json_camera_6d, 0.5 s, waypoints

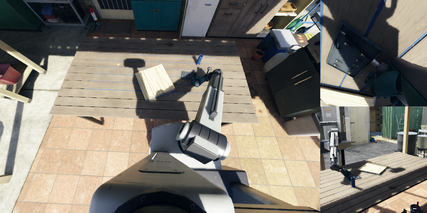R 273 -246 995, -99 -14 7, -1 52 85, 0, tips 35 65 102, 18 32 74, 5 29 74, -9 26 68, -20 27 70. Base. Camera 884, 0 -36 -93
{"arm": {"position": [0.273, -0.246, 0.995], "rotation": [0.156, -0.841, 0.518, -0.009, 0.523, 0.852], "gripper": 0.000, "thumb": [0.035, 0.065, 0.102], "index": [0.018, 0.032, 0.074], "middle": [0.005, 0.029, 0.074], "ring": [-0.009, 0.026, 0.068], "little": [-0.020, 0.027, 0.070]}, "base": [0.000, 0.000, 0.000]}

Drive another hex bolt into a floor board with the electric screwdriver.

{"arm": {"position": [0.273, -0.248, 0.994], "rotation": [0.160, -0.834, 0.528, -0.036, 0.530, 0.847], "gripper": 0.000, "thumb": [0.033, 0.068, 0.100], "index": [0.019, 0.031, 0.073], "middle": [0.005, 0.028, 0.074], "ring": [-0.008, 0.028, 0.054], "little": [-0.017, 0.027, 0.050]}, "base": [0.000, 0.000, 0.000]}
